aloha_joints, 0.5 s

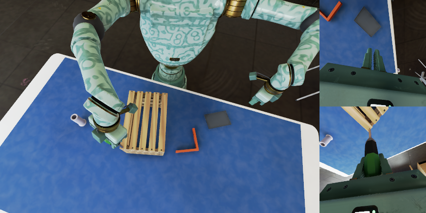R joints 112 18 -108 47 125 -101 94, 671 -245 377, 24 -17 -96, 58 81 0, 34. L joints 111 66 -106 106 -117 104 -128, 449 353 286, 0 0 -100, -71 70 0, 7. Torso joints 360. Base. Camera 766 -79 910, -40 0 -92, -4 100 2
[1.934, 1.144, -1.852, 1.851, -2.045, 1.812, -2.232, 0.07, 1.959, 0.319, -1.877, 0.822, 2.190, -1.757, 1.638, 0.31, 0.360, 0.000, 0.000, 0.000]

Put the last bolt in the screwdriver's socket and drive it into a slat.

[1.934, 1.145, -1.852, 1.852, -2.045, 1.812, -2.231, 0.08, 1.946, 0.329, -1.878, 0.842, 2.172, -1.737, 1.643, 0.22, 0.361, 0.000, 0.000, 0.000]
